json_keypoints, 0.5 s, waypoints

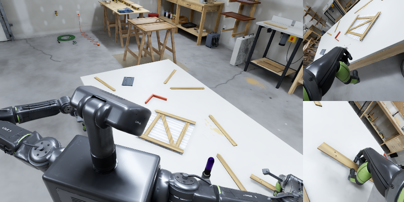R 421 -679 23, -1 0 -100, 92 -39 -1, 12, tips 17 28 106, 18 66 107, 7 45 63, -10 43 56, -22 42 51. L 401 290 172, 0 0 -100, -82 57 0, 24, tips 16 -20 107, 16 -74 107, 6 -43 74, -10 -40 66, -21 -39 59. Base. Camera -279 -202 942, 78 20 -59, 28 -96 4
{"right": {"points": [422.4, -678.7, 142.7, 405.7, -672.7, 22.9, 435.6, -685.2, 22.5], "thumb": [17.5, 27.9, 106.5], "index": [17.7, 65.5, 107.5], "middle": [6.7, 45.0, 63.0], "ring": [-10.1, 42.6, 56.0], "little": [-21.8, 41.9, 50.8]}, "left": {"points": [401.1, 289.7, 291.5, 382.7, 302.3, 171.5, 418.9, 277.0, 171.5], "thumb": [16.5, -19.6, 106.5], "index": [16.4, -74.1, 107.3], "middle": [6.2, -43.4, 73.9], "ring": [-9.7, -40.1, 65.9], "little": [-21.2, -39.1, 59.3]}, "base": [0.0, 0.0, 0.000]}

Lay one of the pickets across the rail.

{"right": {"points": [419.2, -651.6, 164.7, 403.6, -649.3, 45.3, 423.6, -650.0, 44.4], "thumb": [17.5, 33.9, 104.5], "index": [18.5, 60.2, 105.5], "middle": [6.7, 45.1, 63.0], "ring": [-10.1, 42.6, 55.8], "little": [-21.4, 41.9, 50.8]}, "left": {"points": [401.3, 290.2, 291.2, 382.8, 302.8, 171.2, 419.2, 277.8, 171.1], "thumb": [16.4, -19.4, 106.6], "index": [16.8, -74.7, 107.2], "middle": [6.3, -43.4, 74.1], "ring": [-9.8, -40.4, 66.1], "little": [-21.3, -39.1, 59.7]}, "base": [-0.4, -0.8, 0.001]}
